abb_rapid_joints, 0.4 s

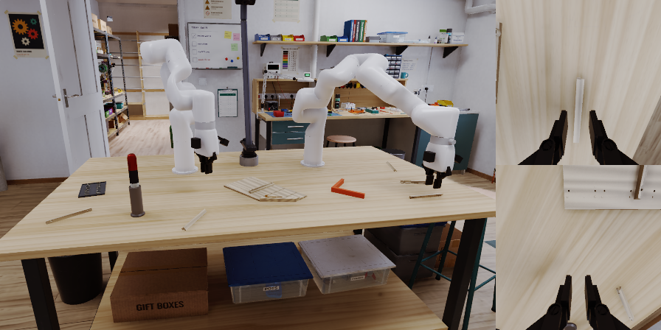R joints 50 -17 -35 151 -14 44 -98, 394 -238 881, 0 0 -100, 83 56 -1, 18. L joints 7 42 -46 99 36 55 42, 557 629 828, 0 0 -100, 100 9 0, 30. Camera 1562 -283 1245, -94 17 -30, 17 98 0
T_ROB_R: MoveAbsJ [49.9,-16.8,-34.9,150.5,-13.8,44.5,-97.8], vmax, fine, tool0;
T_ROB_R: g_MoveTo 18.0;
T_ROB_L: MoveAbsJ [6.7,42.2,-46.1,98.6,36.2,55.2,41.7], vmax, fine, tool0;
T_ROB_L: g_MoveTo 30.2;

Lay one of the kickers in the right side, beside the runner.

T_ROB_L: MoveAbsJ [5.3,43.3,-45.3,97.6,36.6,55.0,40.3], vmax, fine, tool0;
T_ROB_L: g_MoveTo 24.2;
